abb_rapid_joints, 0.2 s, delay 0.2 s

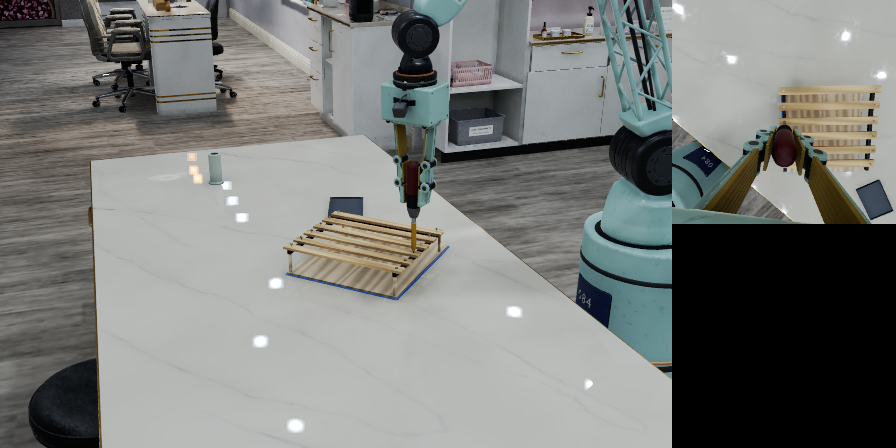R joints 13 14 129 -2 39 -47, 528 -124 210, -3 -1 -100, 57 -82 -1, 32. Torso joints 7. Base. Camera 1163 1347 786, -27 -88 -38, -95 30 -1
MoveAbsJ [13.3,14.1,128.6,-1.7,38.9,-46.9], vmax, fine, tool0;
g_MoveTo 31.7;
Set_torso [7.4];
Set_base [0.0,0.0,0.0];

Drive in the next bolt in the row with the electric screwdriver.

MoveAbsJ [13.2,14.1,128.9,-2.1,38.5,-55.5], vmax, fine, tool0;
g_MoveTo 14.7;
Set_base [0.1,-0.2,0.0];
